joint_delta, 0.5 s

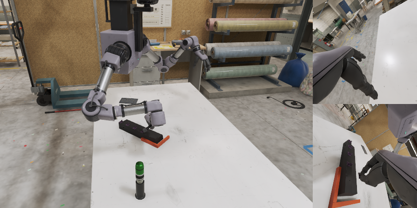R joints -14 54 120 109 -92 -110, 262 -275 124, 6 44 -89, -66 69 30, 0, tips 15 40 124, 21 51 125, 5 43 69, -12 41 61, -27 39 55. L joints 26 36 123 55 -103 0, 500 331 320, 0 0 -100, -87 50 0, 96, tips 15 12 123, 26 -105 124, 5 -106 125, -16 -106 122, -40 -102 103. Torso joints 463. Base. Camera 517 -1346 831, -19 87 -45, 98 22 2

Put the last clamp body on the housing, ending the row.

R483423449429466437500t501504499i500497498m500500500r500500501l500500500 L499501500501501500500
